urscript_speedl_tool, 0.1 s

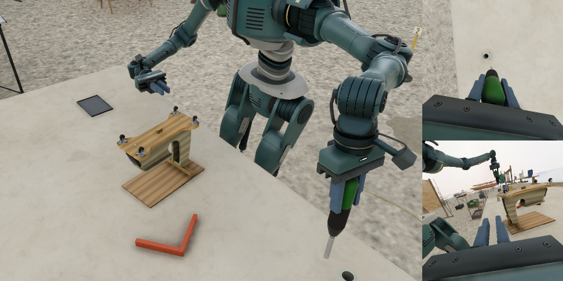R -168 634 1154, 61 0 -80, -80 -1 -61, 15. L 247 493 474, 6 99 -12, -89 0 -46, 34. Base. Camera 800, 0 60 80, 100 0 0

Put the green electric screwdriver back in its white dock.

speedl(in_tool([0.000, 0.000, 0.000, 0.00, 0.00, 0.00]), a=5) # right
rq_move(221) # right
speedl(in_tool([0.000, 0.000, 0.000, 0.00, 0.00, 0.00]), a=5) # left
rq_move(255) # left
set_base([-0.081, 0.123, -0.01])
